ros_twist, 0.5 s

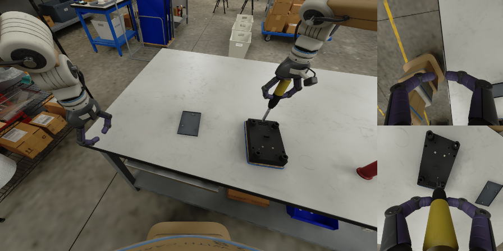R 522 -304 211, 1 3 -100, -9 100 3, 23, tips 0 -21 130, 0 18 131. L 400 291 151, -1 0 -100, 93 -37 -1, 17, tips 0 17 130, 0 -16 131. Base. Head 0 50. Camera 103 0 568, 64 0 -77, 0 -100 0

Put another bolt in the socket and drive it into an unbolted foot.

right_twist: {linear: {x: -0.009, y: -0.010, z: -0.060}, angular: {x: 0.00, y: 0.00, z: 0.00}}
right_gripper: {position: 0.008}
right_thumb: {thumb_x: 0.000, thumb_y: 0.000, thumb_z: 0.000}
right_index: {index_x: 0.000, index_y: 0.000, index_z: 0.000}
left_twist: {linear: {x: 0.000, y: 0.000, z: 0.000}, angular: {x: 0.00, y: 0.00, z: 0.00}}
left_gripper: {position: 0.017}
left_thumb: {thumb_x: 0.000, thumb_y: 0.000, thumb_z: 0.000}
left_index: {index_x: 0.000, index_y: 0.000, index_z: 0.000}
cmd_vel: {linear: {x: 0.000, y: 0.000}, angular: {z: 0.000}}
head: {pan: 0.00, tilt: 0.00}
